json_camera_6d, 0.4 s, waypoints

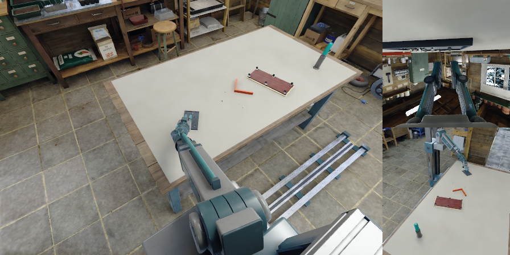R -20 -61 1127, 18 -48 86, -98 -14 12, 17. Base. Camera 902, 0 -61 -79
{"arm": {"position": [-0.020, -0.061, 1.127], "rotation": [-0.066, 0.866, 0.496, -0.982, -0.145, 0.122], "gripper": 0.017}, "base": [0.000, 0.000, 0.000]}

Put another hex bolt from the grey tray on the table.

{"arm": {"position": [-0.022, -0.053, 1.135], "rotation": [0.008, 0.842, 0.539, -1.000, 0.015, -0.009], "gripper": 0.017}, "base": [0.000, 0.000, 0.000]}
